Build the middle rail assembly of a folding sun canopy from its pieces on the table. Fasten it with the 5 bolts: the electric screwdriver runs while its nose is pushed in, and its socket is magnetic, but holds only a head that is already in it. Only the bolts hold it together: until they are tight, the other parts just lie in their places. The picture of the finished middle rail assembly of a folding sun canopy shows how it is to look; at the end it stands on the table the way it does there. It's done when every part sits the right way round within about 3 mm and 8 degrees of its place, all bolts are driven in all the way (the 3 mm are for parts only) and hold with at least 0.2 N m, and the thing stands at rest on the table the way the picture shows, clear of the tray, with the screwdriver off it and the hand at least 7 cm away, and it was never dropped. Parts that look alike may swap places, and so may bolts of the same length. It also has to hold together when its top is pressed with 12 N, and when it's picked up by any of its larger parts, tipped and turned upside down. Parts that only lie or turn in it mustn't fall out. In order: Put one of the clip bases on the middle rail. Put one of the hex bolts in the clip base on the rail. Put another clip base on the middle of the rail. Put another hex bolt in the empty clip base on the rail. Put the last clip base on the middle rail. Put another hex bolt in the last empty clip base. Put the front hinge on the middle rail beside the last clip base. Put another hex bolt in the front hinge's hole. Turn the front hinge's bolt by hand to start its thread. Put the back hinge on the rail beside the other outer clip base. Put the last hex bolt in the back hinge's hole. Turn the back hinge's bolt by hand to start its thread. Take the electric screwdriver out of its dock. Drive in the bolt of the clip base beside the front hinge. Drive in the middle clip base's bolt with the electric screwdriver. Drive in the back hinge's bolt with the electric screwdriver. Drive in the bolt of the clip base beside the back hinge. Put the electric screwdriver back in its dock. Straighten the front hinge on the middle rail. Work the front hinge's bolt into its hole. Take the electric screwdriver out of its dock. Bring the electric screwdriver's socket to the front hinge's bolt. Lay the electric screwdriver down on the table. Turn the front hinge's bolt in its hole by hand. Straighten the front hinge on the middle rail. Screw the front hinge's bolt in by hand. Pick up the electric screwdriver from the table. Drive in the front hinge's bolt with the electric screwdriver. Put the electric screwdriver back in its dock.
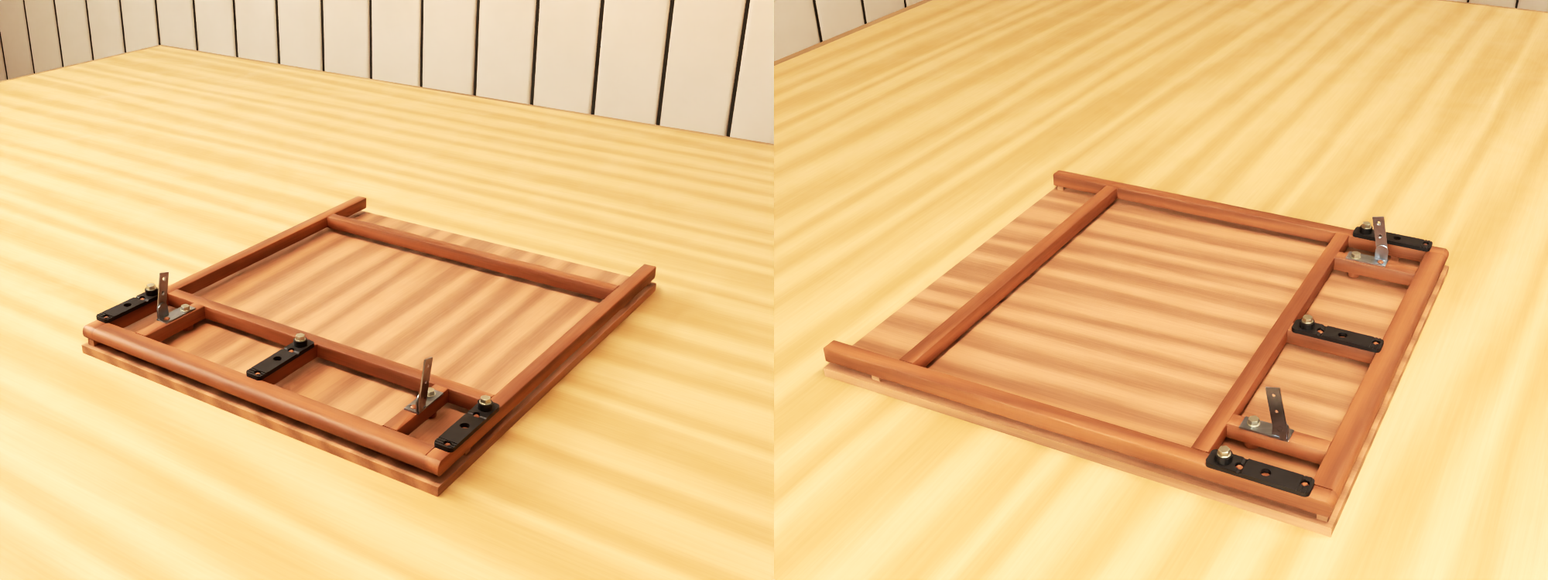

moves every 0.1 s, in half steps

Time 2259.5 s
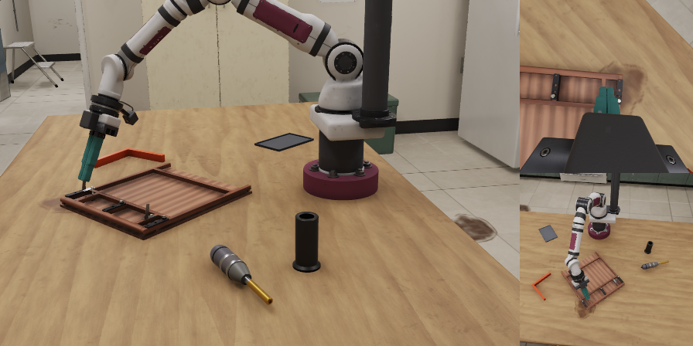C519 R405609560470589467424499565000

R498504500
R498504498
R500504498
R502504500
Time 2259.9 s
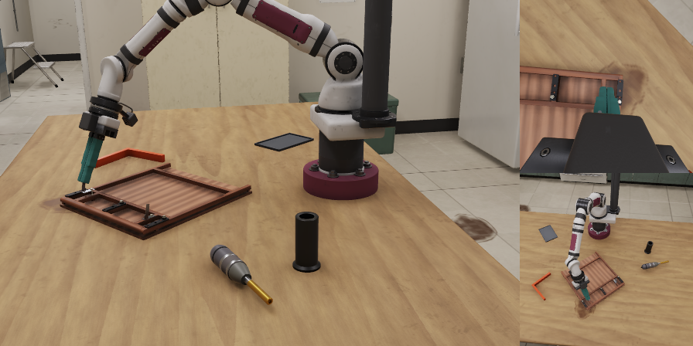C519 R405610560470589467424499565000

R500504502
hold
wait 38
R500502498
hold
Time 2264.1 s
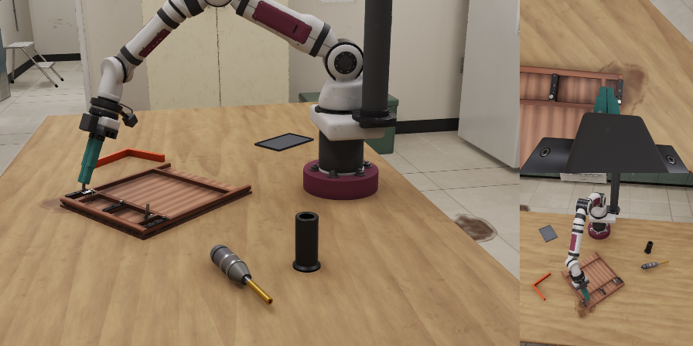C519 R405611560470589467424499565000

R502502500
R502502500
hold
hold
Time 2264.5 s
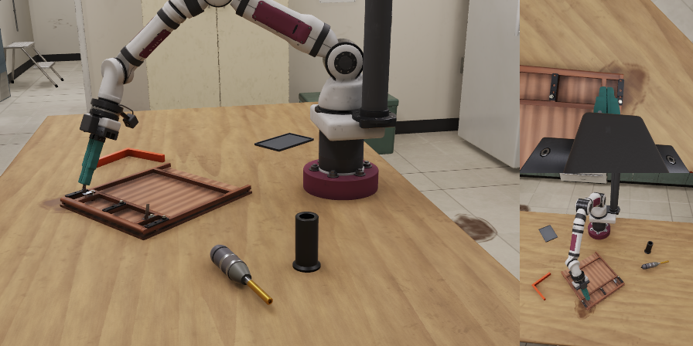C519 R405611560470589467424499565000

hold
R498502500
hold
R500502500
R502500500
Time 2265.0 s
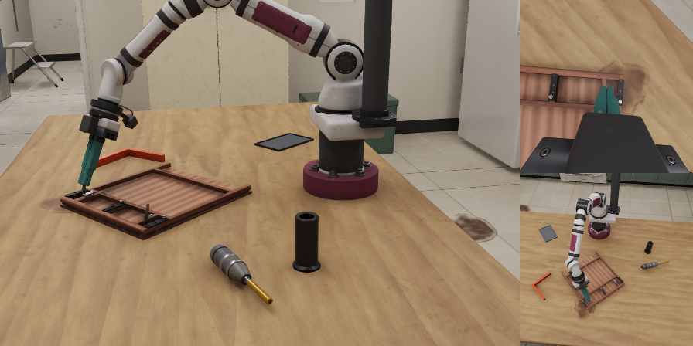C519 R405612560470589467424499565000

R502500502
hold
R498502500
hold
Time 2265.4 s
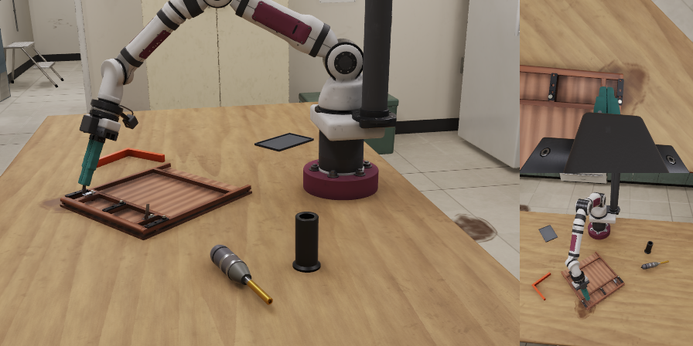C519 R405612560470589467424499565000

R500500498
R502500500
hold
hold
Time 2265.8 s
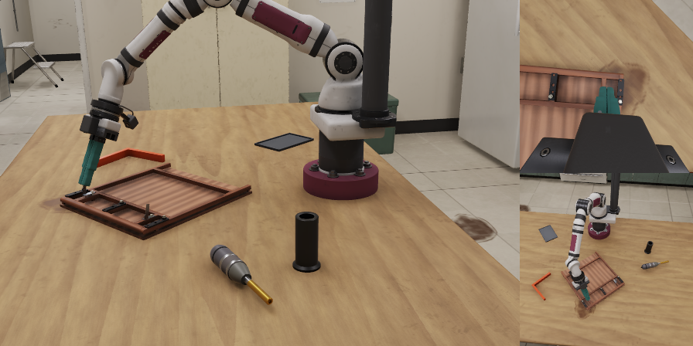C519 R405612560470589467424499565000

R500502500
hold
R500502500
R500502500
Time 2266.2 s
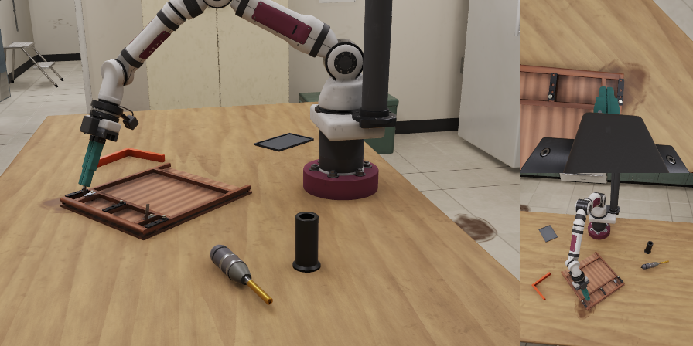C519 R405612560470589467424499565000

hold
hold
hold
hold
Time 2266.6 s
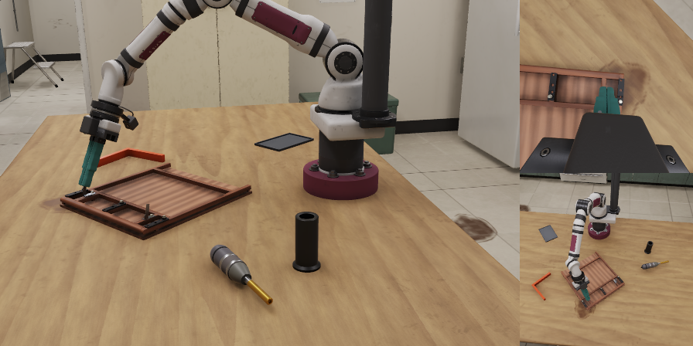C519 R405612560470589467424499565000

hold
hold
hold
hold
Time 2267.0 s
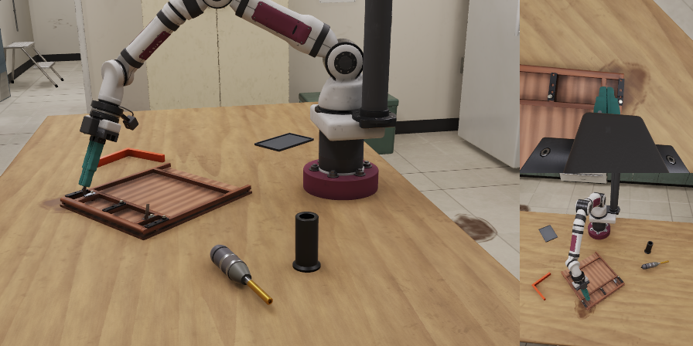C519 R405612560470589467424499565000

hold
hold
hold
hold
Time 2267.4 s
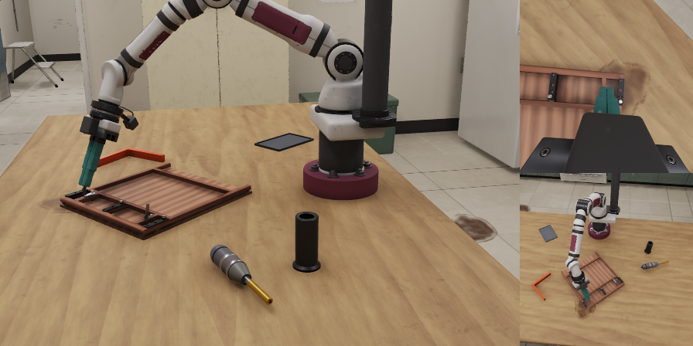C519 R405612560470589467424499565000

hold
hold
hold
hold
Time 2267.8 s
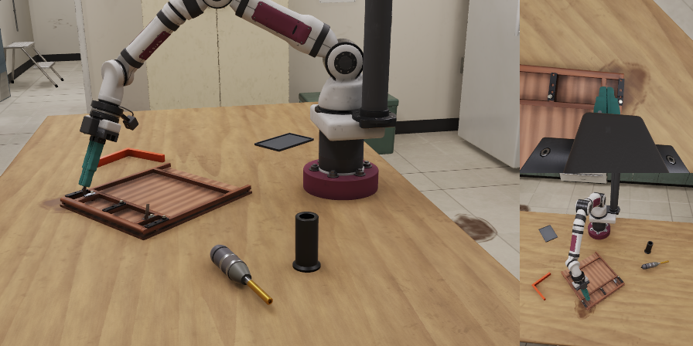C519 R405612560470589467424499565000

hold
hold
hold
hold
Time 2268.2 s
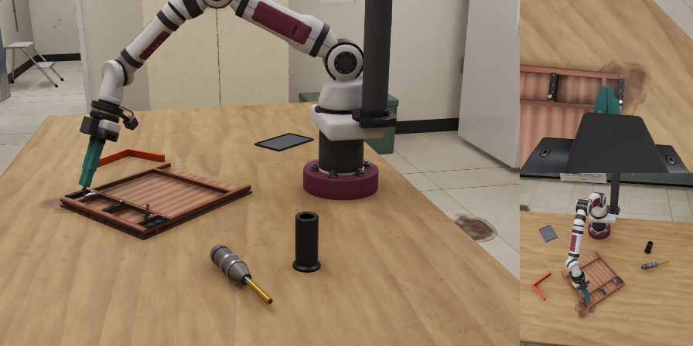C519 R405612560470589467424499565000

hold
hold
hold
hold
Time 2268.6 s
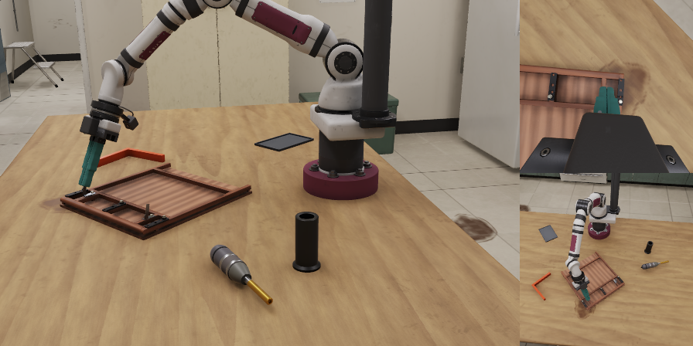C519 R405612560470589467424499565000

hold
hold
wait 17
R502500498
R502502498
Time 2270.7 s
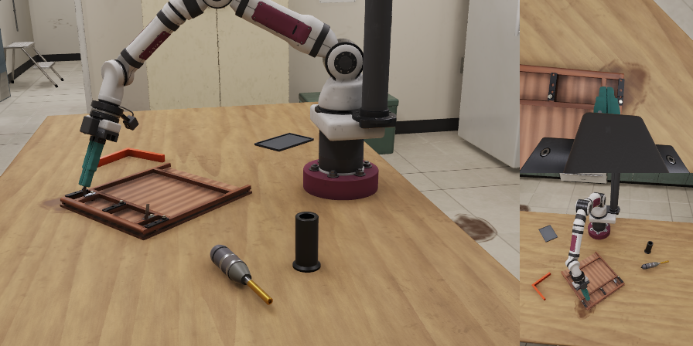C519 R405612560470589467424499565000

hold
R500502502
hold
hold
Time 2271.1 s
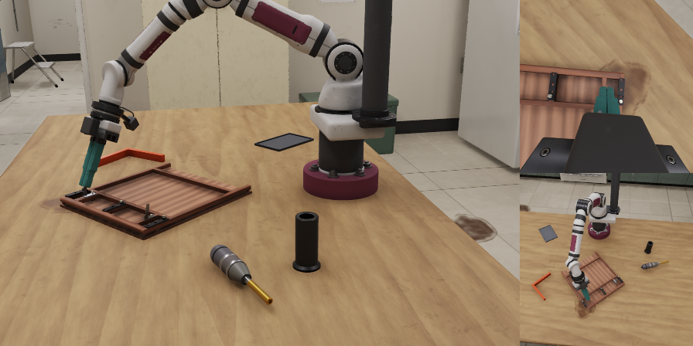C519 R405613560470589467424499565000

hold
hold
hold
R500502500
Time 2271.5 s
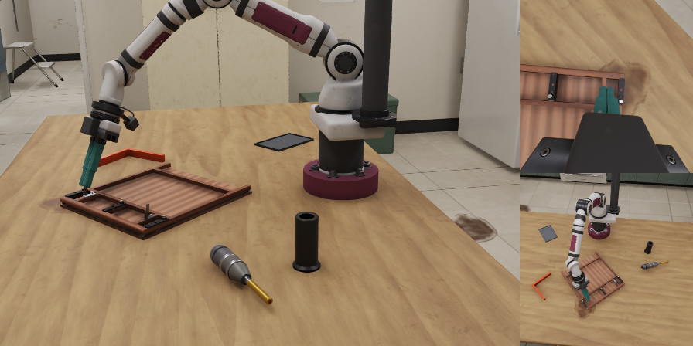C519 R405613560470589467424499565000

hold
hold
hold
R500502500
hold
R500504500
hold
R500500500
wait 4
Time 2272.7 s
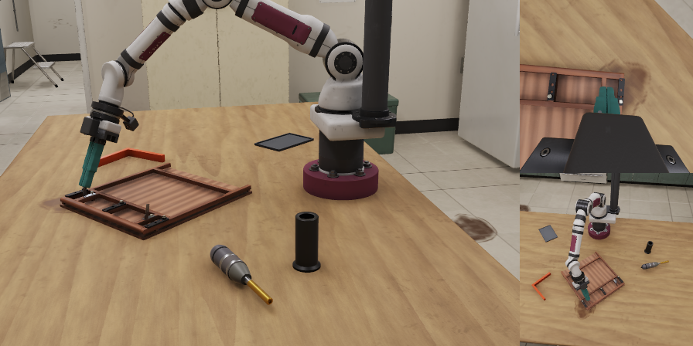C519 R405613560470589467424499565000

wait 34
R500500500500500500514
R500500500500500500512
hold
hold
